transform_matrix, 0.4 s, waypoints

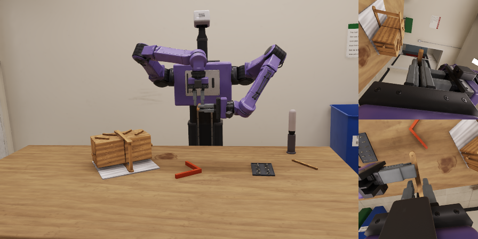R 463 0 1057, 0 -1 -100, 0 -100 1, 24. L 500 11 1038, 0 -100 0, -1 0 100, 8. Base. Camera 2032 111 1324, -97 -13 -21, -12 99 -4
right matrix: 1.000 0.004 0.001 0.463 0.005 -1.000 -0.006 0.000 0.001 0.006 -1.000 1.057; gripper: 0.024
left matrix: 1.000 -0.006 0.002 0.500 0.002 0.002 -1.000 0.011 0.006 1.000 0.002 1.038; gripper: 0.008
base: 0.000 0.000 0.000

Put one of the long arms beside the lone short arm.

right matrix: 1.000 0.004 0.005 0.463 0.004 -1.000 -0.009 0.000 0.005 0.009 -1.000 1.049
left matrix: 1.000 -0.006 0.002 0.499 0.002 0.002 -1.000 0.011 0.006 1.000 0.002 1.038; gripper: 0.000
